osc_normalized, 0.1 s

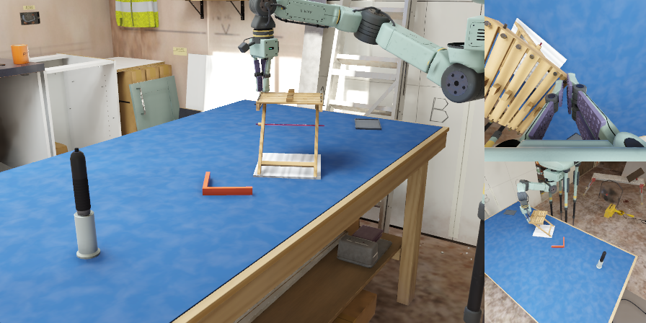R 788 170 226, 0 -3 -100, 92 -39 1, 6. Base. Camera -122 1554 529, 56 -77 -32, -81 -58 -1

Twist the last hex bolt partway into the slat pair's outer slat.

[-0.004, 0.004, 0.000, -0.001, -0.001, -0.258, 1.00, 0.000, 0.000, 0.000]
